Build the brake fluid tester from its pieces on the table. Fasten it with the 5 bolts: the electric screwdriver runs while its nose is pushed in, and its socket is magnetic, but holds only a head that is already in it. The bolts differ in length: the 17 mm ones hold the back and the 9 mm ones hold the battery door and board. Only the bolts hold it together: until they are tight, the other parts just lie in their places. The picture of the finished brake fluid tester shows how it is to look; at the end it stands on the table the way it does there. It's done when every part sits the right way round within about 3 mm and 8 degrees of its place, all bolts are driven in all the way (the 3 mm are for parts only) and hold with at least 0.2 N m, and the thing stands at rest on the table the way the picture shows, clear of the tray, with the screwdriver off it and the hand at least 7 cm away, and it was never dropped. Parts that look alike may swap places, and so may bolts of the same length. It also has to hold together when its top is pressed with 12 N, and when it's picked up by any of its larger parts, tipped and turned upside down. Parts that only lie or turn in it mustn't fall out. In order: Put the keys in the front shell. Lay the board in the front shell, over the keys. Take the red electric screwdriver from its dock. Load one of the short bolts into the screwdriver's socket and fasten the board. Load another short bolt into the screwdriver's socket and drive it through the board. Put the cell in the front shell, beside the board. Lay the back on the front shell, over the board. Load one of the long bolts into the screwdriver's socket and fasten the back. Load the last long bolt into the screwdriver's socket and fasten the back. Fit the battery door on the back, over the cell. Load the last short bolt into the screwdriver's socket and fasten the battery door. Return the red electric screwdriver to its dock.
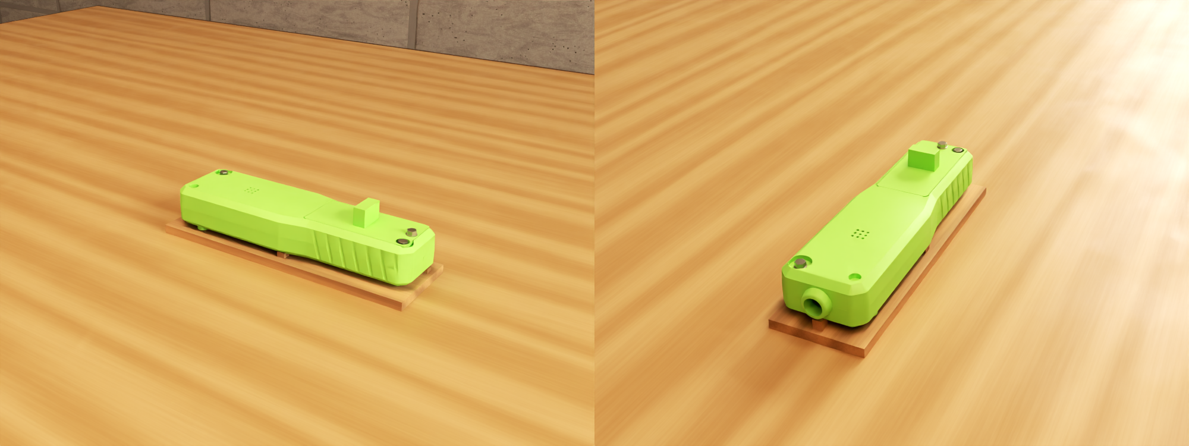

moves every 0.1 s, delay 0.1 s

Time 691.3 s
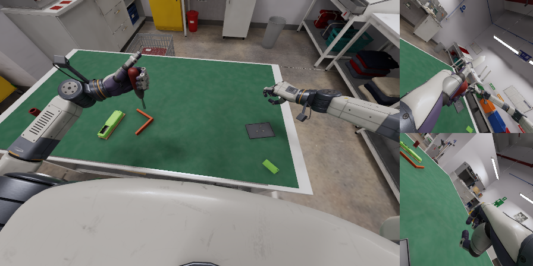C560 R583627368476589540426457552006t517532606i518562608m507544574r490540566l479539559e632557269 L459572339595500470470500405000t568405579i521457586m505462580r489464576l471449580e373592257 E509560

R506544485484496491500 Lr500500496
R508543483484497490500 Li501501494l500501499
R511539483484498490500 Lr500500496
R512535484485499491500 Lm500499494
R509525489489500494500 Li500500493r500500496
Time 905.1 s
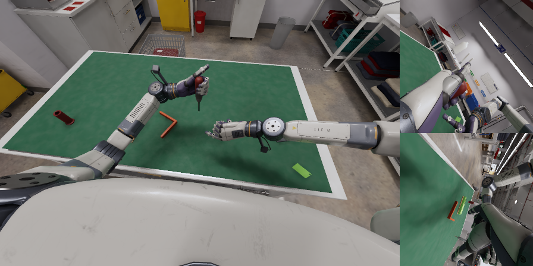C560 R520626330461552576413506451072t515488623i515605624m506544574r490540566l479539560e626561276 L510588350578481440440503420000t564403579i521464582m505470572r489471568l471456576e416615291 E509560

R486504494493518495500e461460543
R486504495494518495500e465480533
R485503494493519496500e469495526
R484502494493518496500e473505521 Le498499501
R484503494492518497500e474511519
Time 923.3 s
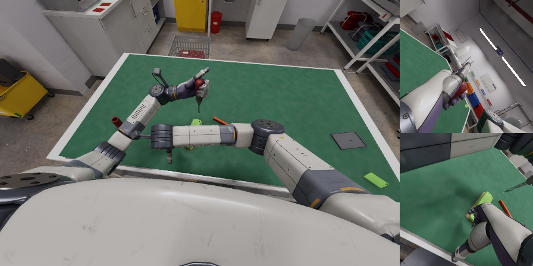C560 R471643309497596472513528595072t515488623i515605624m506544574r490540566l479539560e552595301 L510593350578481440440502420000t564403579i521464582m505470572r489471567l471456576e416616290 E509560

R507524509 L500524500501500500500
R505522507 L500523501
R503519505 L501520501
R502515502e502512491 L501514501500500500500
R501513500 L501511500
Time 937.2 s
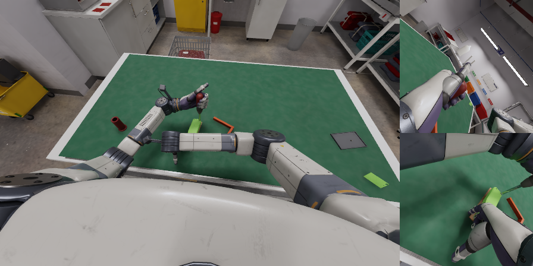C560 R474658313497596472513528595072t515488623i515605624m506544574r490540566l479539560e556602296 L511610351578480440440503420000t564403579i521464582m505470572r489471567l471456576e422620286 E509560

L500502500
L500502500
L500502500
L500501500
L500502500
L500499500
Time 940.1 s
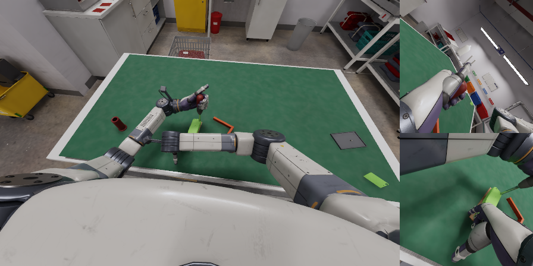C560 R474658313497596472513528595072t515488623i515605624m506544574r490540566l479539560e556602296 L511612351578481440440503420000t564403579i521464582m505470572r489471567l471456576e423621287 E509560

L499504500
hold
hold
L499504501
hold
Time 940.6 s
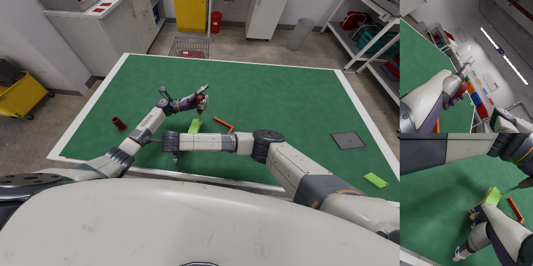C560 R474658313497596472513528595072t515488623i515605624m506544574r490540566l479539560e556602296 L511612351578481440440503420000t564403579i521464582m505470572r489471567l471456576e423621287 E509560

hold
L500505501
hold
L499505500
hold
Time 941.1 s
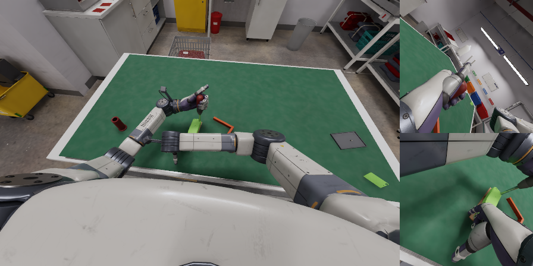C560 R474658313497596473513528595072t515488623i515605624m506544574r490540566l479539560e556602296 L511612351578481440440503420000t564403579i521464582m505470572r489471567l471456576e424621287 E509560

hold
hold
L500504500
hold
L500505500
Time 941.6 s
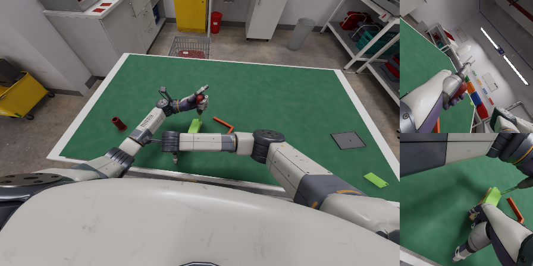C560 R474658313497596472513528595072t515488623i515605624m506544574r490540566l479539560e556602296 L511613351578481440440504420000t565403579i521464582m505470572r489471567l471456576e423621287 E509560

hold
L500505501
hold
hold
hold
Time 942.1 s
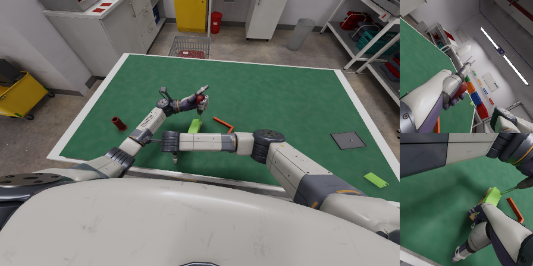C560 R474658313497596473513528595072t515488623i515605624m506544574r490540566l479539560e556602296 L511613351578481440440503420000t565403579i521464582m505470572r489471567l471456576e424621287 E509560

L500505500
hold
hold
L500505501
hold
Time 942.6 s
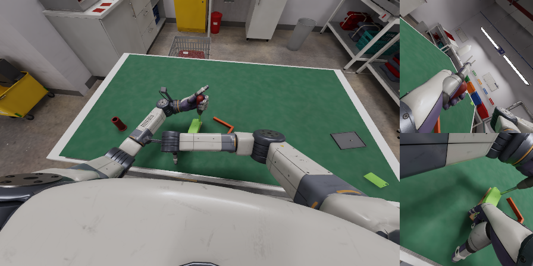C560 R474658313497596473513528595072t515488623i515605624m506544574r490540566l479539560e556602296 L511613351578481440440503420000t565403579i521464582m505470572r489471567l471456576e424621287 E509560

hold
hold
hold
hold
L499505500
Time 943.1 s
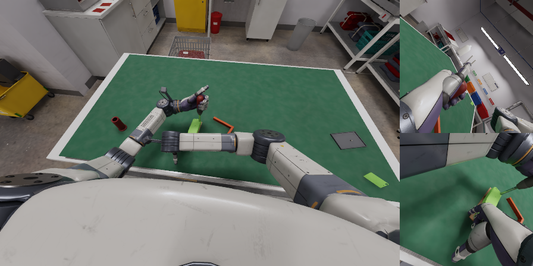C560 R474658313497596473513528595072t515488623i515605624m506544574r490540566l479539560e556602296 L511613351578481440440503420000t565403579i521464582m505470572r489471567l471456576e424621287 E509560

hold
L500505500
hold
hold
hold
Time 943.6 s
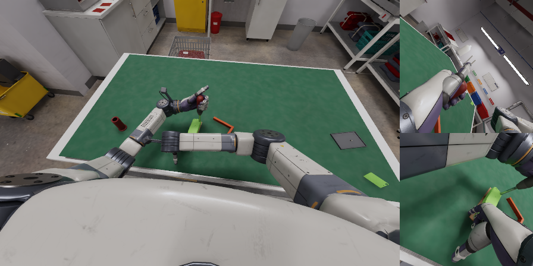C560 R474658313497596473513528595072t515488623i515605624m506544574r490540566l479539560e556602296 L511614351578481440440503420000t565403579i521464582m505470572r489471567l471456576e424621287 E509560

hold
hold
L500505501
L500506499t497500502
Lt496499501
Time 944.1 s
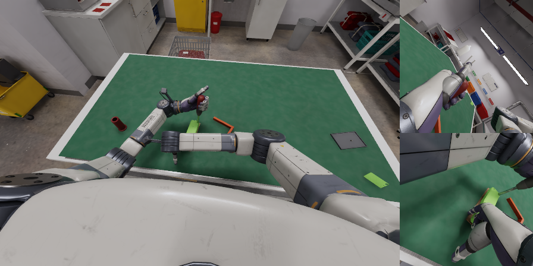C560 R473658313496596473512528595071t515488623i516605624m506544574r490540566l478539560e556602296 L511614351578481440440504420000t566404578i521462580m505469571r489471568l471456576e424621286 E509560

Lt498500501m500498494
L499504501
Ri499501500 L499504501
hold
hold
Lr500499495
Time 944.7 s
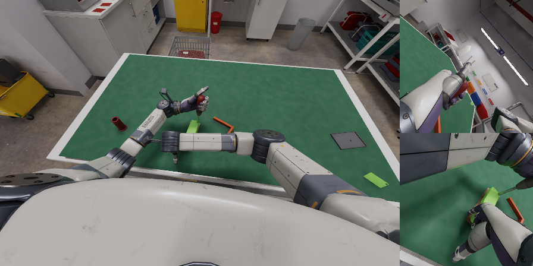C560 R473658313496596473512528595072t515488623i516606624m506544574r490540566l478539560e556602296 L511614351578481441440503420000t565404578i521462581m505469570r489471568l471456576e424621286 E509560

hold
Ri499501499
hold
hold
hold
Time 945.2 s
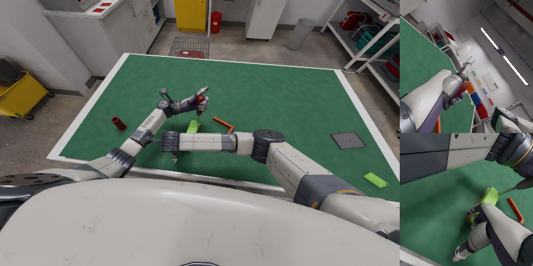C560 R474658313497596473512528595072t515488623i515605623m506544574r490540566l478539560e556602296 L511614351578480440440503420000t565404578i521463580m505469570r489471567l471456576e424621286 E509560

Ri499499500
Ri499498501
Ri499496501
Ri499495501
Ri499495501
Ri499495501
R500498500i499494502
R500493500i499494502
R500487500i499494502 L499502501500499500500
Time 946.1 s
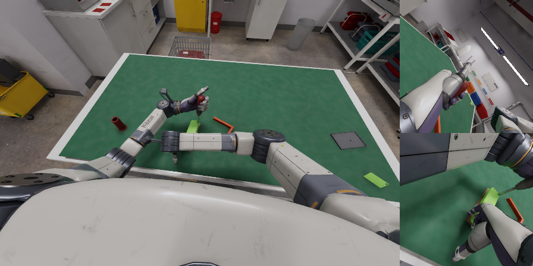C560 R474657313497596473512528595069t515488623i515600625m506544574r490540566l478539560e556602296 L511614351578480440440503420000t565404578i521463580m505469570r489471567l471456576e424621286 E509560

R500483500i499498500
R500482502i500507498 L499502501500499501500
R501483503i500510498 L499502501500498501500
R506487507i501508498
R512493514 L499502502
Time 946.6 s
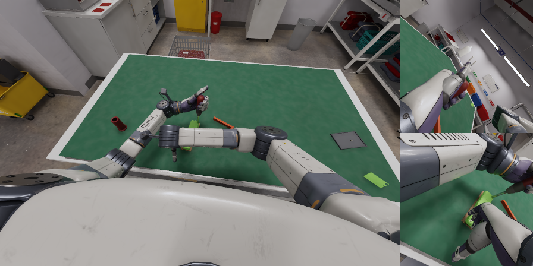C560 R475648314496596473512528595071t515488623i515605624m506544574r490540566l478539560e557599298 L511614351579481442442504419000t565404578i521463580m505469570r489471567l471456576e424622285 E509560

R516497519 L499502502500498501500
R517499520e516492505
R516499519 L499501501500498501500
R517500519
R517501519 L499501501500498500500
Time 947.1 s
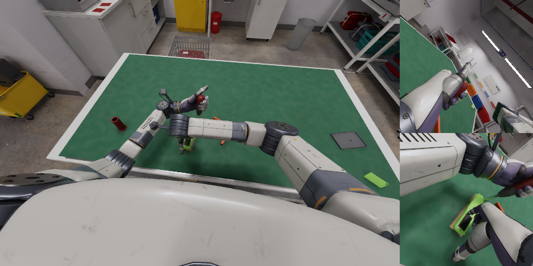C560 R483647323496596472512528595071t515488623i515604624m506544574r490540566l478539560e564596300 L511614351581480444444503417000t565404578i521463580m505469570r489471567l471456576e424622284 E509560

R517502519
R515503517 L500500501500498501500
R511503514
R506504508 L500500500500499501500
R503506503 L500500500500498501500
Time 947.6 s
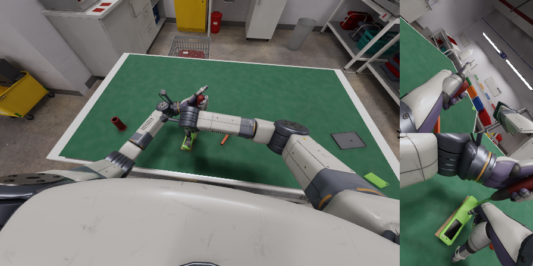C560 R489648331496596472512528595071t515488623i515604624m506544574r490540566l478539560e569595300 L511614351582480446446503416000t565404578i521463580m505469570r489471567l471456576e424622283 E509560

R501506500
R500504500 L499499501
R499503500 L499499501500499500500
L500498501500498500500
R500503499i500503499 L500496501
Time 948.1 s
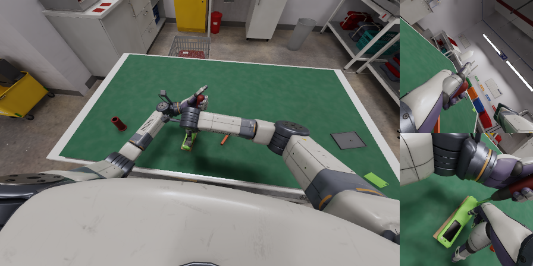C560 R490650331496596473513527595071t515488623i515603624m506544574r490540566l478539560e570595300 L512614352583480448448504415000t565404578i521463580m505469570r489471567l471456575e424623282 E509560

R500503499i500504499 L500494501
Ri501504499 L500492500
Ri501504499 L500495500
L500498500
Ri501503499 L500499501500500501500
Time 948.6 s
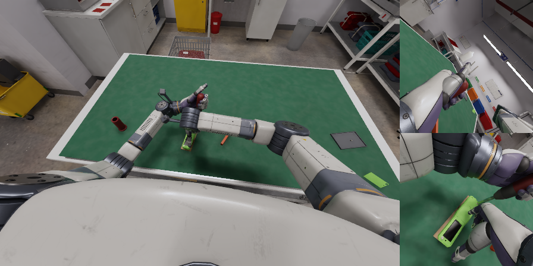C560 R490650331497596473512527596072t515488623i515605624m506544574r490540566l478539560e570595300 L512611352583480449448504414000t565404578i521463580m505469570r489471567l471456575e423623283 E509560

Ri501503499
hold
Ri501504499 L500500500
hold
hold
L500497501
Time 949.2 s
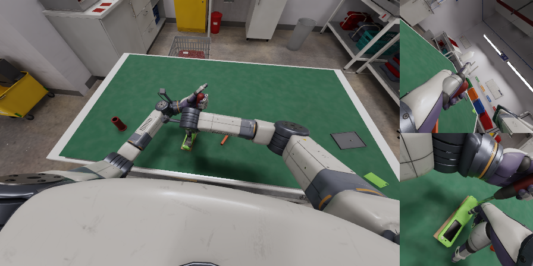C560 R490650331497596474513527596072t515488623i515606623m506544574r490540566l478539560e570595300 L512611352584480449448503414000t565404578i521463580m505469570r489471567l471456575e423623282 E509560

L500493501
L500484500
R500501501 L500476499
R500495500 L500470500
R499486500i501502499 L501467501e489491509
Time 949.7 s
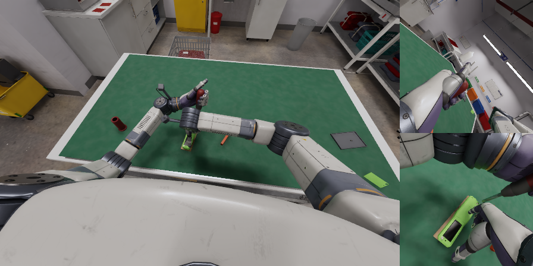C560 R490649331497596473513527595073t515488623i516608623m506544574r490540566l478539560e570595300 L512602351584480449448503415000t565404578i521463580m505469570r489471567l471456575e420621283 E509560

R499478500i500499500 L500471501
R500475500i499498501e501487507 L499477499
R500478499i499498501 L499487498
R500484500
R499492499
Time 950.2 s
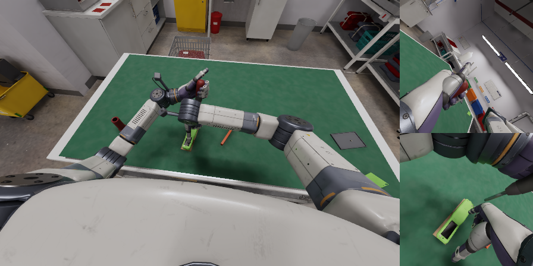C560 R490639331496596473513528595072t515488623i515606623m506544574r490540566l478539560e570591302 L511593351584481449448503415000t565404578i521463580m505469570r489471567l471456575e417619286 E509560

hold
hold
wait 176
E496498
E477491
E447478
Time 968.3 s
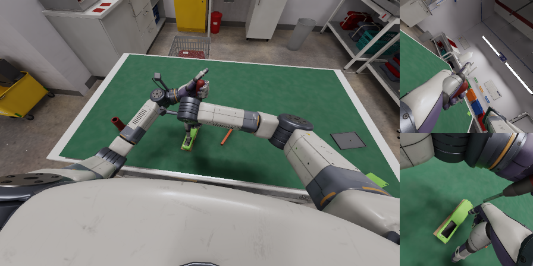C560 R489638331497596472512528595072t515488623i515606624m506544574r490540566l478539560e569591303 L511593351584480449449503414000t565404578i521463580m505469570r489471567l471456575e416619285 E508560

E412464
E382452
E362445
E356442
E364445
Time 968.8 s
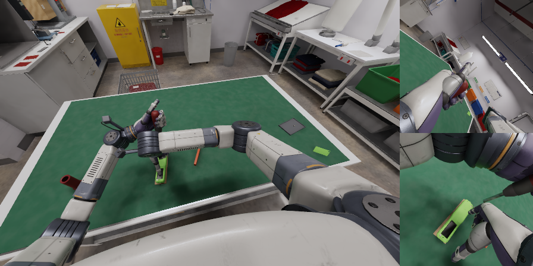C548 R442642309511596474463528589072t515488623i515606624m506544574r490540566l478539560e525594325 L450597338598480498498503400000t565404578i521463580m505469570r489471567l471456575e402623233 E478548

E385454
E417467
hold
hold
hold
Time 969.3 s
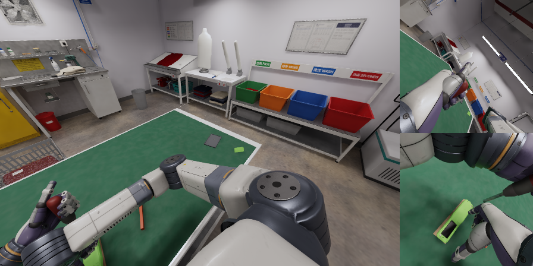C536 R411646270522596483426528561072t515488623i515606624m506544574r490540566l478539560e478599324 L405601300588480544546503411000t565404578i521463580m505469570r489471567l471456575e411627185 E450536

hold
hold
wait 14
R501500501t500504501i500495501
R505500505t500512502i500488502 L498497495499499501500
R510500511500501500500t500512501i500487501 L496494488499498502500
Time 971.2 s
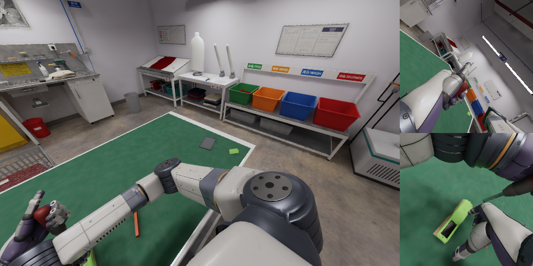C536 R410646268522596483424528559067t515490624i515602625m506544574r490540566l479539560e475599323 L404601297586480546548503412000t565404578i521463580m505469570r489471567l471456575e413627182 E449536

R519500521501503501500t500511499i500487494 L493489475498497503500
R527501529501504501500t500509493i500488488 L491485464498496504500
R532502534501505501500t500511487i501488484e534500530 L489482457497494504500
R534502535501505501500t500511484i501490488 L488482456497494504500
R535502536502504501500t501512488i501495494 L487482455497495504500e497479453
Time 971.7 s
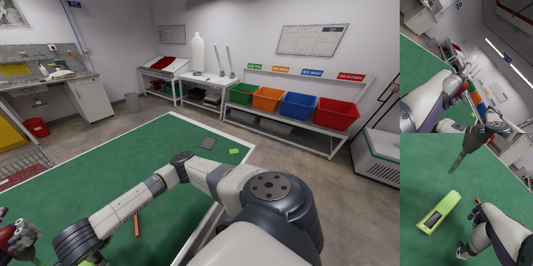C536 R424647283519597483428525564032t516513612i516577609m506544574r490540566l479539560e490599336 L398594279583488555556502417000t565404578i521463580m505469570r489471567l471456575e411622163 E449536

R536503538502505501500t500505494i500498499 L486481454497495504500
R535503537501505501500t500503498i500497500 L487481455496495504500
R536503537501505501500i500498500e547491523 L487481454496494504500
R536503536501504501500t501506499i501494498m500500498r500500498l500500498 L487481456497494504500
R536503536502504501500t501511497i501490496m500500497r500500497l501500497 L488483459497495503500
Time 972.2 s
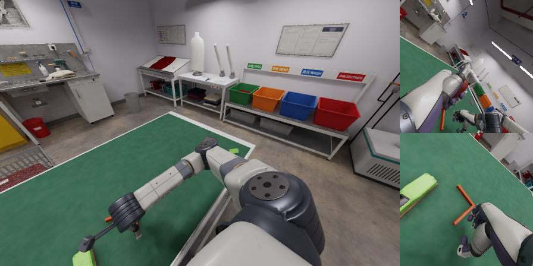C536 R443648303515598484433522571022t516521606i517572607m506544574r490540565l478539559e515596349 L391585256577497564564501423000t565404578i521463580m505469570r489471567l471456575e413609139 E449536

R535504537502505501500t501512497i501490496m500500497r500500497 L491487469498497502500
R536504537501505501500t500497501i499505502m500500502r500500502l500500502 L494491480498498502500
R536504536501505501500m500500502r500500502l500500502e550481508 L497495490
R535503535501505501500m500500502r500500502
R533503535502505501500m500500501
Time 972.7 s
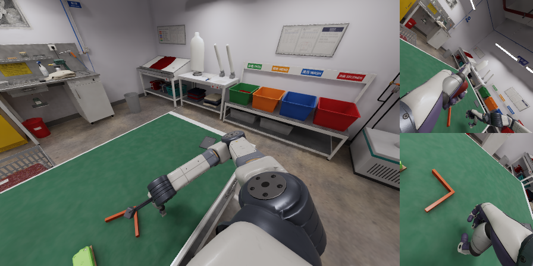C536 R459650320512598485438519576019t517523606i517572607m506544573r490540565l479539559e537590353 L388581246574501567567501426000t565404578i521463580m505469570r489471567l471456575e416603132 E449536

R534503536502504501500
R534503536502504501500
R535503536501505501500
R535502536501505501500
R534502536502505501500
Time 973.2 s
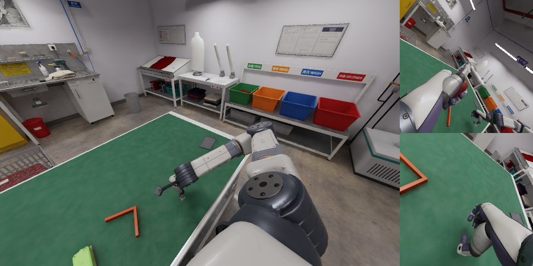C536 R478652340508599487445516582021t517522606i517573607m506544574r490540565l479539559e565576351 L388581246574500567567501426000t565404578i521463580m505469570r489471567l471456575e416604132 E449536

R534502536502505501500
R534502536502505501500
R535502537502505501500
R535503538502505501500
R536503538501505501500
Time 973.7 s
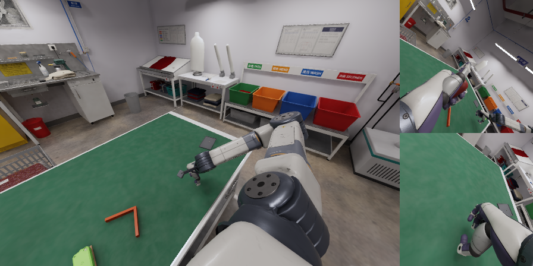C536 R496653359506599490452512587021t517522606i517573607m506544574r490540565l479539559e579563345 L388581246574500567567501426000t565404578i521463580m505469570r489471567l471456575e416604132 E449536

R536502538501505501500
R535502538502505501500
R534502537502505501500 L500499500
R535503538502505500500
R533503537502505500500
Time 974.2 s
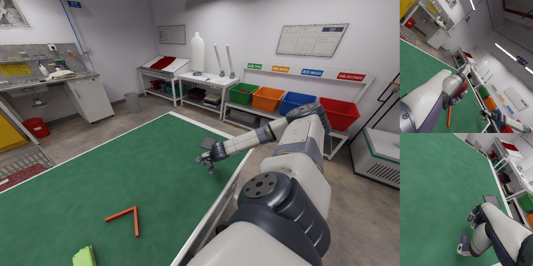C536 R514654379504600492460509591021t517522606i517573607m506544574r490540565l479539559e586554340 L388581246574500567567501426000t565404578i521463580m505469570r489471567l471456575e416604132 E449536

R533503536502504501500
R535502537502505501500e506496495
R534502536502505501500
R533501536502505501500
R534502536502505500500
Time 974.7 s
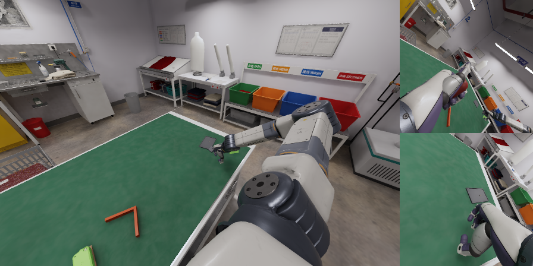C536 R532655398501600494468506595021t517522606i517573607m506544574r490540565l479539559e588552338 L388580246574500567567501426000t565404578i521463580m505469570r489471567l471456575e416604132 E449536

R535502536502505500500
R536503536502505500500
R536503536503505500500
R536504536503505501500
R534504534502504501500
